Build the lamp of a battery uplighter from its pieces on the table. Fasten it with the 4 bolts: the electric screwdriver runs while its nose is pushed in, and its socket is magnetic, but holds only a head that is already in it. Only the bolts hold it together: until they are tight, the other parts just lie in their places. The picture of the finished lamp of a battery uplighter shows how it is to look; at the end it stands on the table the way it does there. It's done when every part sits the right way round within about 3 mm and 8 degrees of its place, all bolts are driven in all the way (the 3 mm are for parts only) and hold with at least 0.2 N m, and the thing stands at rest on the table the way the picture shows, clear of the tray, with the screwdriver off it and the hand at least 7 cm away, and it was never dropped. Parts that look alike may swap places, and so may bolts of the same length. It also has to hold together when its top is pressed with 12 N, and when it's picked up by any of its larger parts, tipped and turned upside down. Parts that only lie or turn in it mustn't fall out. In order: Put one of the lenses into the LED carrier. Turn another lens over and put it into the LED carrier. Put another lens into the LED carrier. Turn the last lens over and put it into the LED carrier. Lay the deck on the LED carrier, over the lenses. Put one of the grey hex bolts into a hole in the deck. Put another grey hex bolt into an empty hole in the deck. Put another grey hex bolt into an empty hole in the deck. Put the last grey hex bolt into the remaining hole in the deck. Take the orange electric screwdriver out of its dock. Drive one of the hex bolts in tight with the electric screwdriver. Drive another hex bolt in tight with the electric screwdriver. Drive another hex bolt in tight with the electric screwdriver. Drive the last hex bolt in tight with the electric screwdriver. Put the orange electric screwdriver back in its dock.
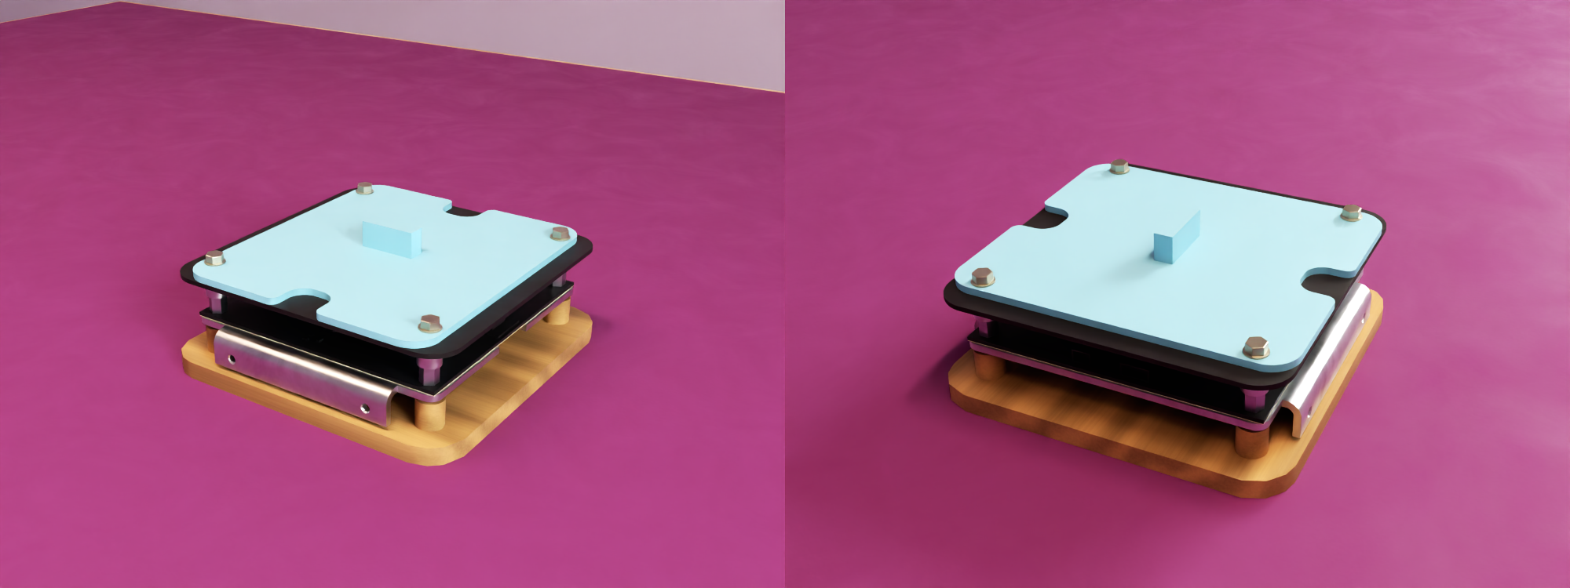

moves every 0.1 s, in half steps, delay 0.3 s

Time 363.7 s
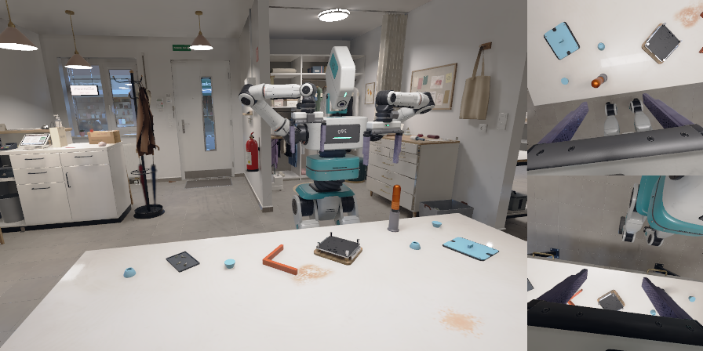C514 R551550563500600501599500517128e484484598 L625560539500600500402500481128e686498583

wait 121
R497504502502502499500
R494508506503506501500
R489512509504512500500
R487516513506516499500
R484520517509518499500e487508510
R483524522511522498500
R482528528513526499500e482514513
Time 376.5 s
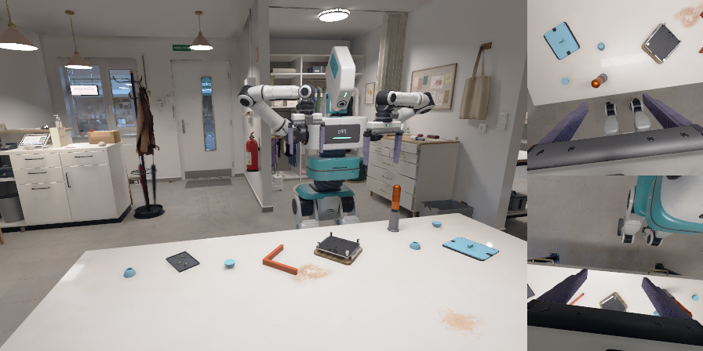C514 R549552565501600504600499509128e482486599 L625560539500600500402500481128e686498583

R481530533516528499500
R484534538518530498500e481522514
R495532541520534495500
R517524539520536483500e477526519
R554506526517538466500e475526525
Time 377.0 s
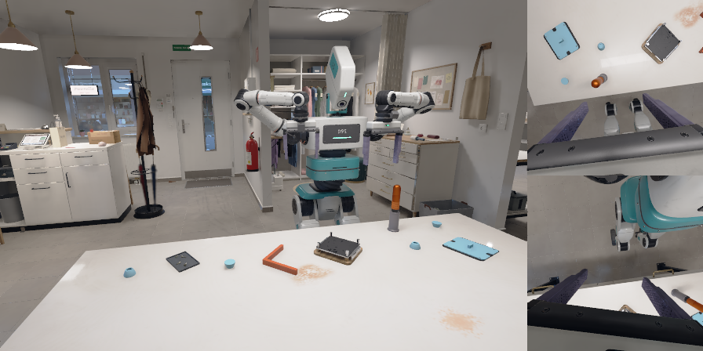C514 R544560573505599516599497484128e477491602 L625560539500600500402500481128e686498583

R588478509516542450500e475530527
R606452488516544438500e476534526
R609430470517548433500e475540527
R600408452520552429500e474546523
R586390435523556427500e473550521
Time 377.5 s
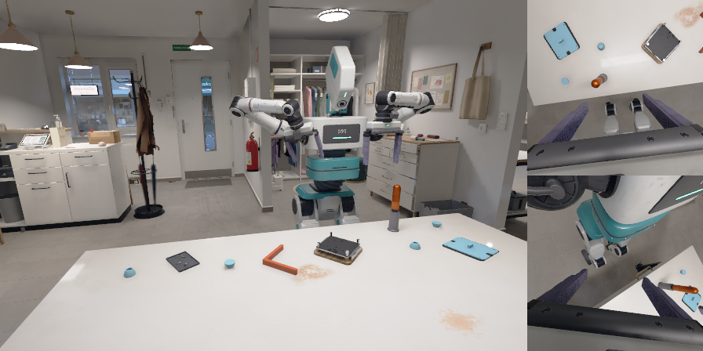C514 R561558578547585524579471447128e470498609 L625560539500600500402500481128e686498583

R566380417527560427500e476552518
R539376400534560425500e479556511
R511378385539560426500
R486392372546560429500
R463416365552558432500
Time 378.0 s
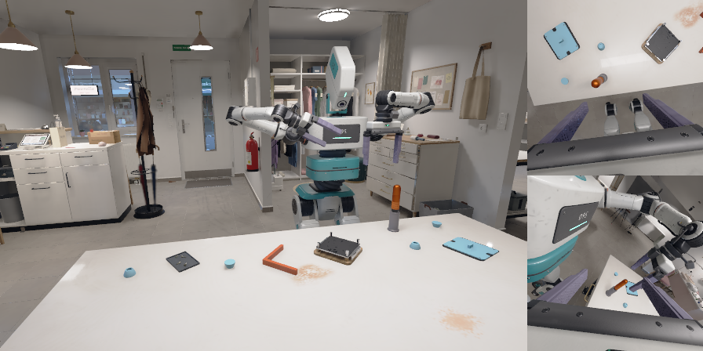C514 R581529559595531498512457411128e464511614 L625560539500600500402500481128e686498583

R446448359559556435500
R437486360565554441500
R437526368572550448500
R438558378579546453500
R441582390586542453500
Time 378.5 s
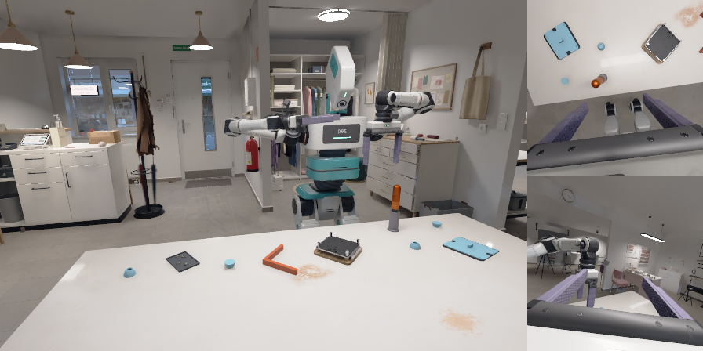C514 R571511522585487450452519414128e461525611 L625560539500600500402500481128e686498583

R450604411593540456500
R463628441596538464500
R481646477595532471500e511518460
R486642504594530477500e512504462 Le500500500
R475612516588536476500
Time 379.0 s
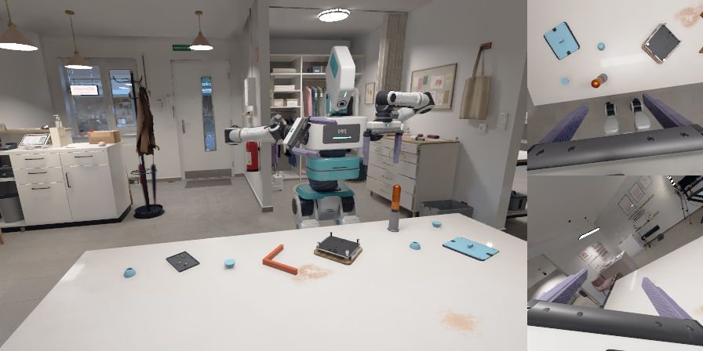C514 R557536497558516420453586483128e463535601 L625560539500600500402500481128e686498583

R455580514593552468500e513490464
R441538511582560465500
R440512514566560471500e510484478
R446502519557558474500 Le498508501
R450494526552558477500e508482483
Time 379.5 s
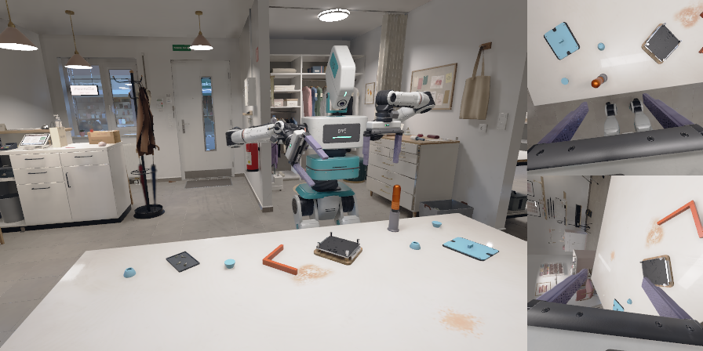C514 R548560499541562433489576564128e465534593 L625560539500600500402500481128e686497583

R456490535548554479500 Le497508502
R460482539543552483500e507472489
R465488545541548486500 Le497508502
R467478546536546490500e507472493
R468484548536542494500
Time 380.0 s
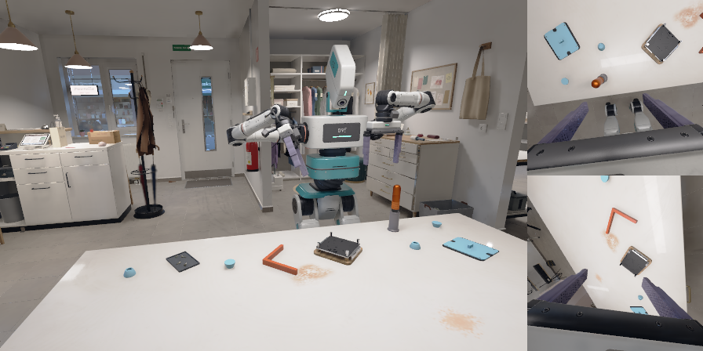C514 R535559507526584452542534584128e468531588 L625560539500600500402500481128e686497582

R472486546534538498500
R474506549536536501500e508482490
R473522547535532507500
R473528543532524513500
R476530536529518513500e509488488
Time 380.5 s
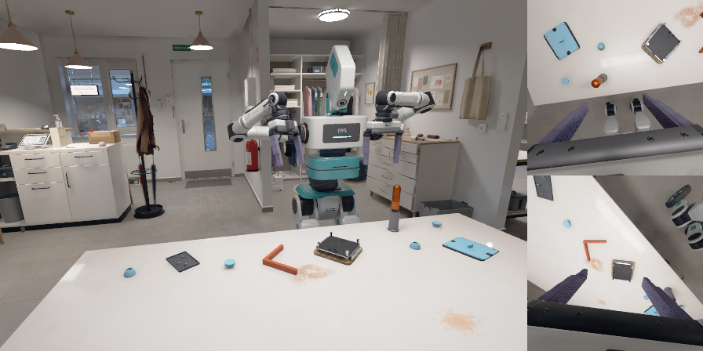C514 R527556520516595474574505567128e469525586 L625560539500600500402500481128e686498583

R478526530523516511500
R483518525518512510500
R488512519512510509500
R491508512509506506500
R494504506505502504500
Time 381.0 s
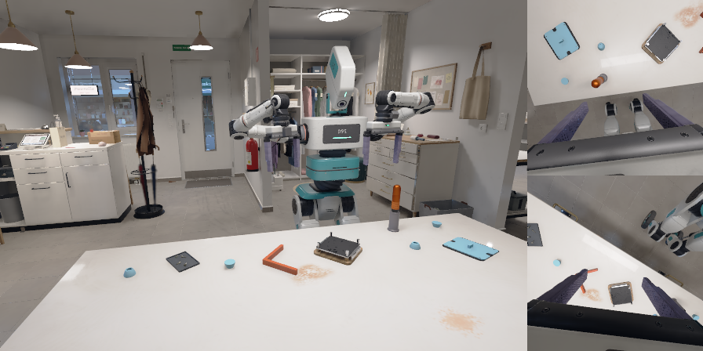C514 R521563530503600497585499553128e471523583 L625560539500600500402500481128e686498583

hold
R500500500
hold
hold
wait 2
B500500499
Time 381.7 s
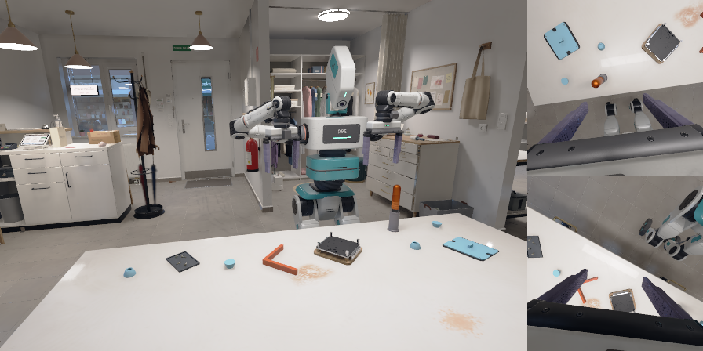C514 R520564531500600500586500550128e471523582 L625560539500600500402500481128e686498583

R495500503500502500500 L496500498 B497500492
R486500511500504500500 L486500497500504500500 B493500481
R470500521500508500500 L470498497500508500500 B489500467
R460500530499510498500 L459498495500510500500 B485501455
R459500533499510498500 L458500493500510500500 B481501445
R464498534500510500500 L462500495499510498500 B478501437
R472498531500508500500 L467500499497508499500 B476501431
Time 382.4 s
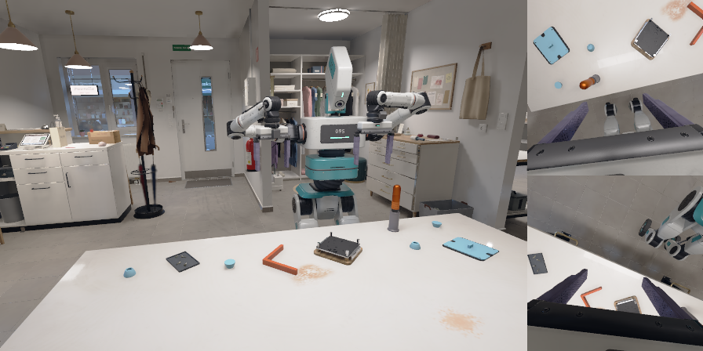C514 R504564547500600500593500537128e463525604 L609560540500600501400500495128e674498577

R478500525500506500500 L473500502498508501500 B475502426
R487500520501506502500 L480500503 B475502425
R494498513 L489500502500502500500 B475502426
R499500503 L497500499 B476502429
R503500493500498500500 L506500499 B478501435
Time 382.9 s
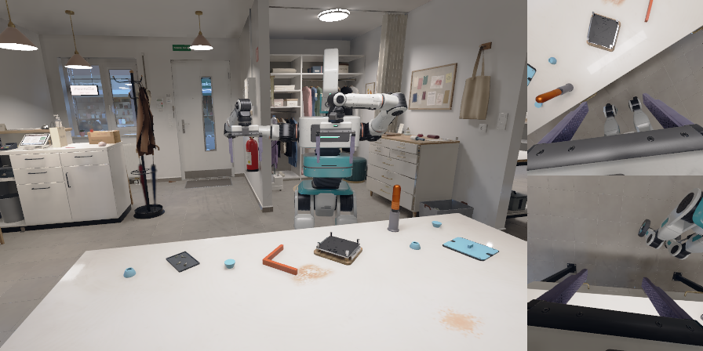C514 R475564597500600500600500504128e455529662 L572560555500600500404500529128e645499571

R507500484502496499500 L516500495499496503500 B481501443
R509500473502494499500 L521500489501494502500 B484501453
R513500464500492500500 L528500488500492500500 B488501463
R516500457500492500500 L533502484500490500500e533492496 B492500476
R515500453500490500500e495478461 L536500482500490500500 B496500489
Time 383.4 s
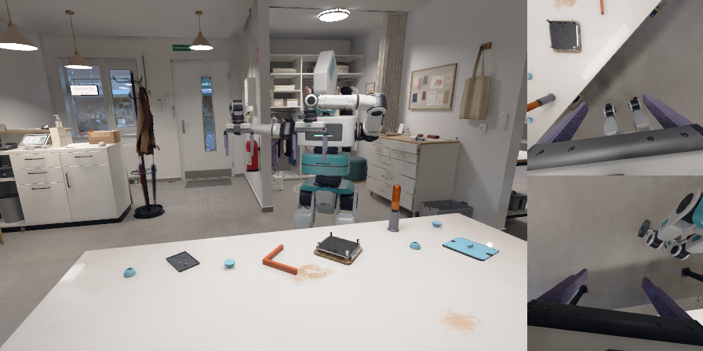C514 R467564635501600500599499483128e462528702 L553560573500600500413500549128e627499572

R514500454501490502500 L534500483500490500500 B503500492
R510500470 L521500489 B514500484
R498502501500502500500 L496502498502502499500 B525499469
R486504530499506498500 L472502508502508499500 B535498455
R485502547499510498500 L462502519502510499500 B543498444
